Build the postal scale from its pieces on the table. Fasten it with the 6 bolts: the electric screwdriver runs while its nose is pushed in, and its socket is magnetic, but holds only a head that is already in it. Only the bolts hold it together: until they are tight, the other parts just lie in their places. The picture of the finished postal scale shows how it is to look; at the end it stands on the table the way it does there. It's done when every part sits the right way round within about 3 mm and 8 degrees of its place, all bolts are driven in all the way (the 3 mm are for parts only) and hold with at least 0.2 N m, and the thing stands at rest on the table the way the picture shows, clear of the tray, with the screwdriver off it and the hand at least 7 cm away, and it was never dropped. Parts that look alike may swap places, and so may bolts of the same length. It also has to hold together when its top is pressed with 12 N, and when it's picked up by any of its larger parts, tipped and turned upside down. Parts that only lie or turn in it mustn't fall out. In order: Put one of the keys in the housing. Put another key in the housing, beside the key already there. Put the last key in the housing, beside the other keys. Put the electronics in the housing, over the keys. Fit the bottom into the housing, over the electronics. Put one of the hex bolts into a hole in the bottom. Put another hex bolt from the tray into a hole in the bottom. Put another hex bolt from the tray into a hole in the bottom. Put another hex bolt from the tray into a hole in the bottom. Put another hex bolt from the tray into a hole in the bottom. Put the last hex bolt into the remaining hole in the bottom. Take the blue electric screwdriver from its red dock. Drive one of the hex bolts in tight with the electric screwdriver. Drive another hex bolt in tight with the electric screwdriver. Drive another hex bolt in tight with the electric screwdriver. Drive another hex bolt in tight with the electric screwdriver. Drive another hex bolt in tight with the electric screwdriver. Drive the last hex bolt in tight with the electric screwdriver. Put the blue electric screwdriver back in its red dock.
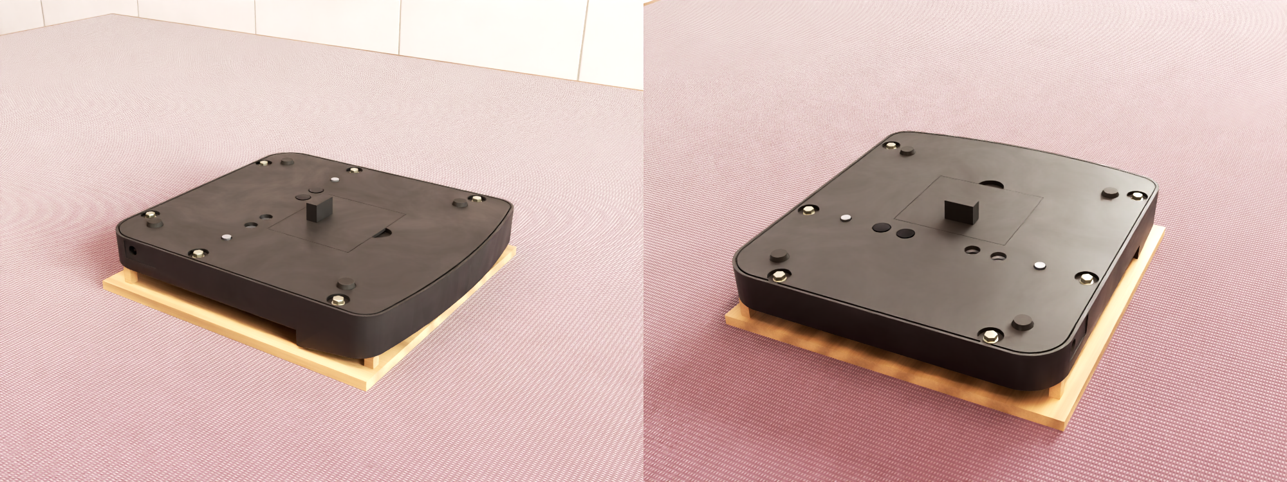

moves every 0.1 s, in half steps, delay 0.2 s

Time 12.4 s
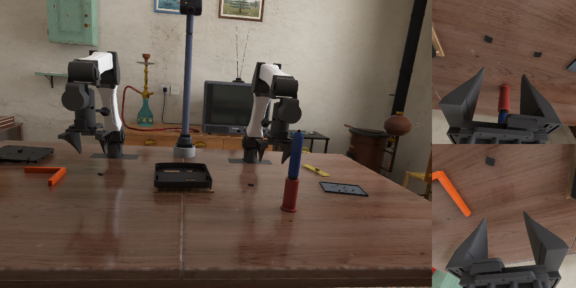C513 R404570484501600502600499509075 L550572497499600501600501509075

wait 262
R500500500500500500495
R497502497495510502500
R494506493488522503486
R490514502485536504500
R486522516484546506483
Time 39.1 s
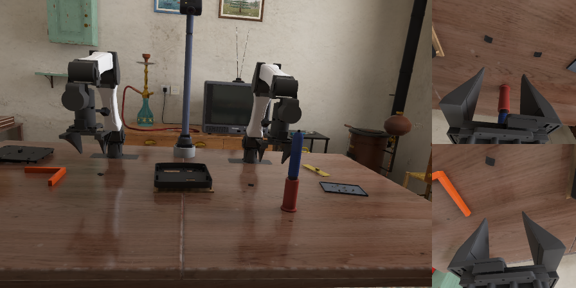C513 R404570484501600502600499508059 L550572497499600501600501509075

R481528533485554509500
R480536550485558509493
R480544565488558508500
R480552574490556509500
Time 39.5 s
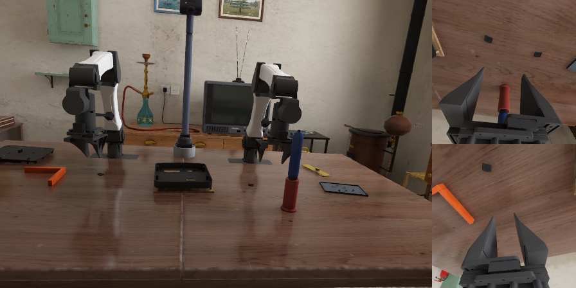C513 R403576490498600500599502487032 L550572497499600501600501509075

R481554568490548507500
R483554558492540508500
R486558542495530507500
R490558528500520504503
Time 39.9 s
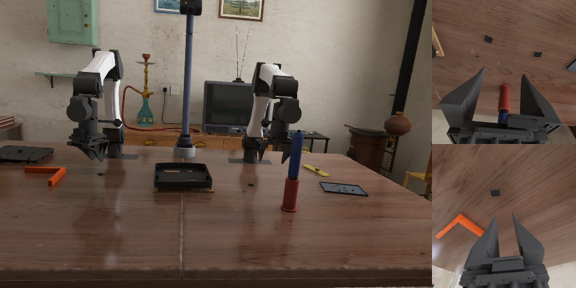C513 R401583503496600502595505468032 L550572497499600501600501509075

R491550516500514504500
R493538506500510504496
R494526499
hold
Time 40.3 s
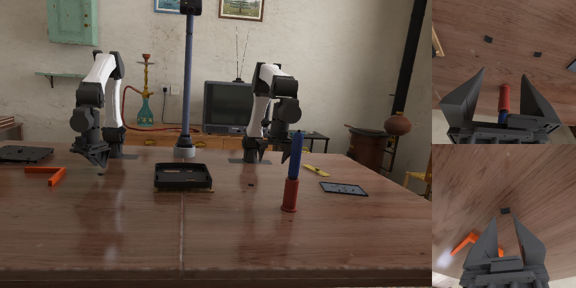C513 R400591509494600505591507460032 L550572497499600501600501509075

R494514499
hold
hold
hold
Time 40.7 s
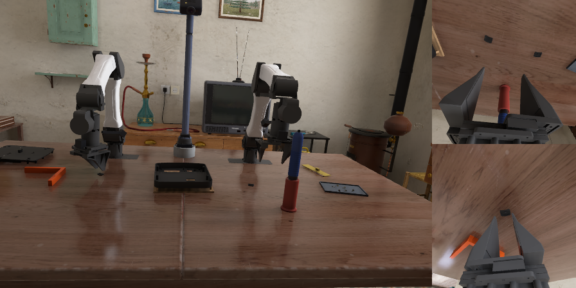C513 R400592509494600503591507459031 L550572497499600501600501509075

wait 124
R495510502502502501500
hold
hold
hold
hold
hold
hold
hold
hold
hold
hold
hold
hold
hold
hold
R500514500502498496500
R503518497501496494500
R503524497501494492500
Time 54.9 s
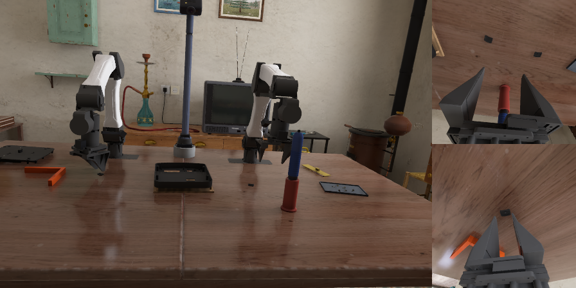C513 R400592509494600503591507459031 L550572497499600501600501509075

R504528502
R503526503504496491500
R502524505
R500520504503500493500
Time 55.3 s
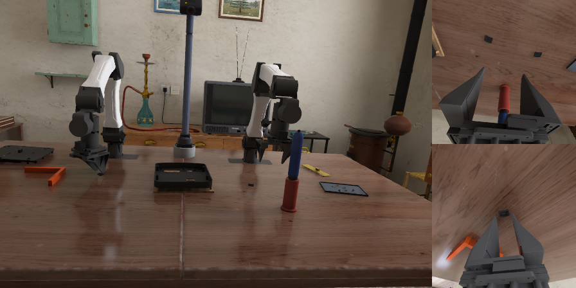C513 R400594508496600503592505460031 L550572497499600501600501509075

R500520504503500493500
R499518506
R501518507505500493500
hold
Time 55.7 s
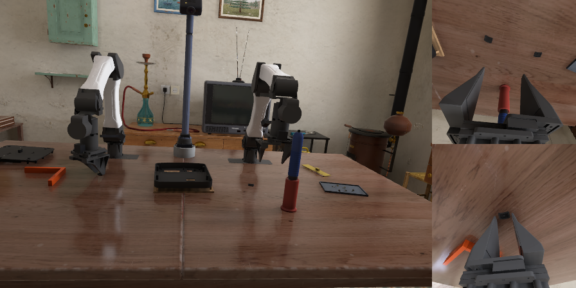C513 R400596508498600503592503460031 L550572497499600501600501509075

hold
hold
hold
R499510506
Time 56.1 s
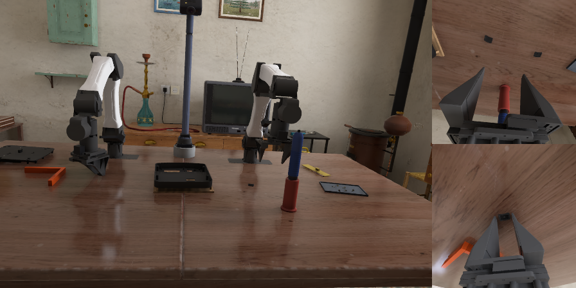C513 R400596508499600504592502460031 L550572497499600501600501509075

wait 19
R498510504504500500500
R498512504
R498516505506500501500
hold
hold
R498514504
R499508502504500500500
R500506500503500499497
hold
R500506500503500499497
hold
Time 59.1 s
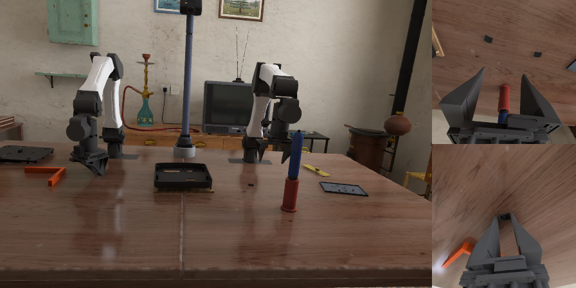C513 R400597508499600504592503460028 L550572497499600501600501509075

R500506500503500499497
hold
R500506500503500499497
hold
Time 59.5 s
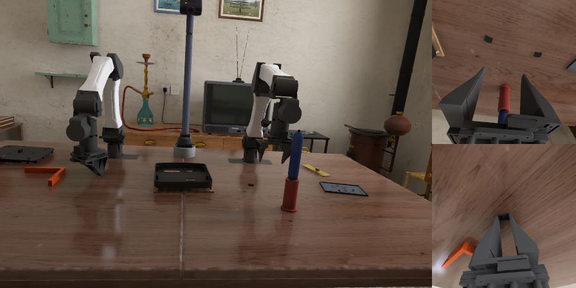C513 R400597508499600504592503460022 L550572497499600501600501509075

hold
R500506500501500498496
R500506500501500498509
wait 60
R500502500
R499486508503498499500
R498468514505494498500
R502450516505486498500
R508436512503476499500
R521428503497462497500
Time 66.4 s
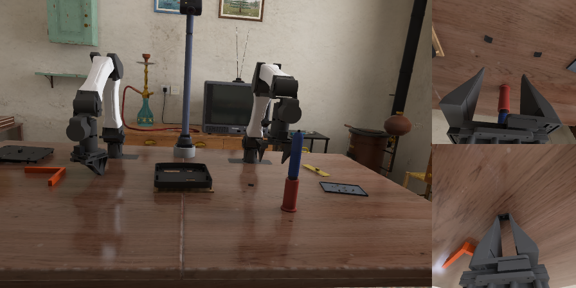C513 R400595510499600507592504462021 L550572497499600501600501509075

R531428499495446498500
R546436505495430496500
R554444511497420497500
R559452515499412497500
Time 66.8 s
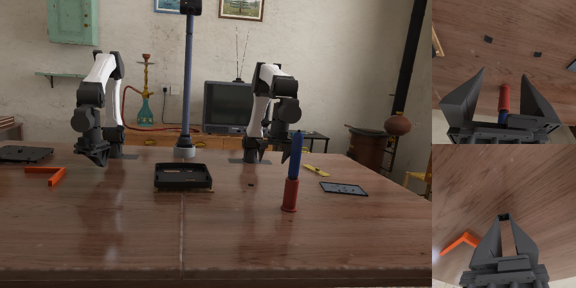C513 R405586510499600504599502485021 L550572497499600501600501509075

R560456518499408497500
R561462516497408497500
R561470516497408497500
R562480519499406497500
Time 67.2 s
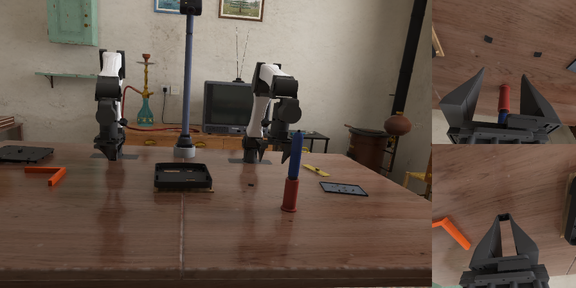C513 R415582512498600504596501527021 L550572497499600501600501509075

R563490521503406499500
R562496523503406499500
R562498523503406499500
R561500525502406501500
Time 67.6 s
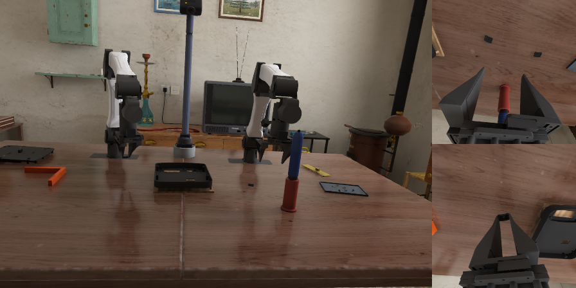C513 R423581515498600503579500561021 L550572497499600501600501509075

R563502526502406501500
R570500524498406499500
R575500522497406497500
R577502523495406496500
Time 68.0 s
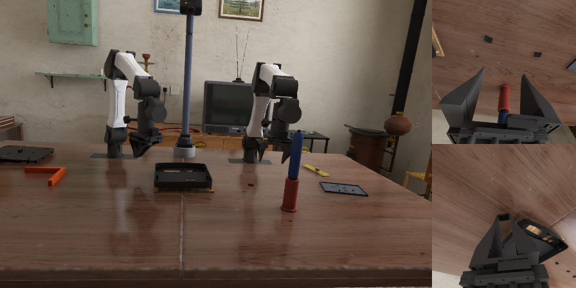C513 R433581521497600503545499589021 L550572497499600501600501509075

R578506526495406496500
R573514532497406497500
R565522540500406500500
R565528546500408500500
